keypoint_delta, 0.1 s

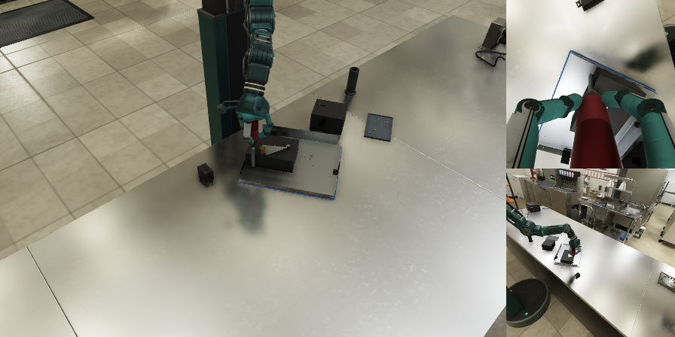R -4 778 950, 0 100 4, 33 -4 94, 28, tips 0 -20 151, 21 12 152, -19 11 151. Base. Camera 932, 0 69 72, 100 0 0

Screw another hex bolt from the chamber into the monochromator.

R500505500505500516495501488t498519491i465494481m530477476 B500500500
